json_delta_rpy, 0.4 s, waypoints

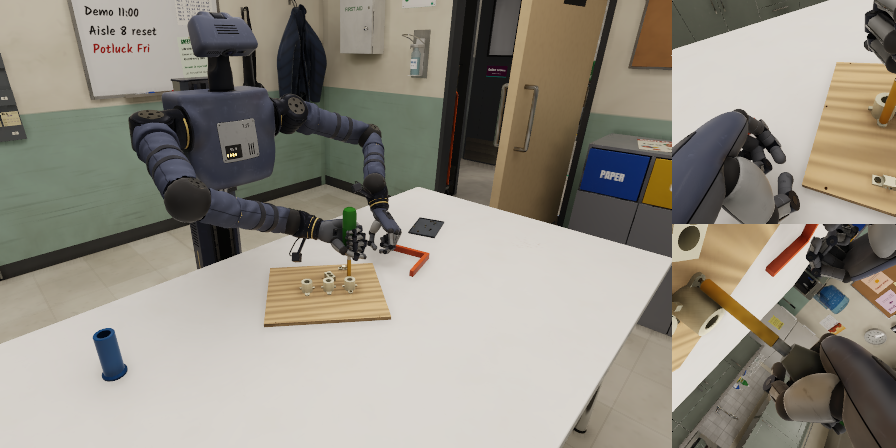R 568 66 135, 99 -12 -8, 11 98 -15, 0, tips 36 63 103, 19 35 73, 6 33 72, -9 28 69, -21 28 68. L 479 223 42, 0 -42 -91, -100 0 0, 3, tips 17 -34 106, 18 -60 108, 6 -43 74, -10 -40 66, -21 -39 59. Camera 1186 -616 624, -66 63 -41, 69 73 0

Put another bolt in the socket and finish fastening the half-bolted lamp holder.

{"right": {"position": {"x": 0.6, "y": 0.3, "z": -3.2}, "rotation": {"roll": 0.2, "pitch": 0.0, "yaw": -0.1}, "thumb": {"thumb_x": -1.6, "thumb_y": 2.8, "thumb_z": -0.8}, "index": {"index_x": 1.5, "index_y": 10.9, "index_z": -16.1}, "middle": {"middle_x": -0.1, "middle_y": 9.9, "middle_z": -15.1}, "ring": {"ring_x": -1.1, "ring_y": 14.0, "ring_z": -18.5}, "little": {"little_x": -1.1, "little_y": 12.8, "little_z": -21.6}}, "left": {"position": {"x": 0.0, "y": 0.1, "z": 0.0}, "thumb": {"thumb_x": 0.0, "thumb_y": -0.1, "thumb_z": 0.0}, "index": {"index_x": 0.0, "index_y": 0.2, "index_z": -0.1}, "middle": {"middle_x": 0.0, "middle_y": 0.0, "middle_z": 0.1}, "ring": {"ring_x": -0.1, "ring_y": 0.1, "ring_z": -0.1}, "little": {"little_x": 0.3, "little_y": 0.0, "little_z": 0.1}}}
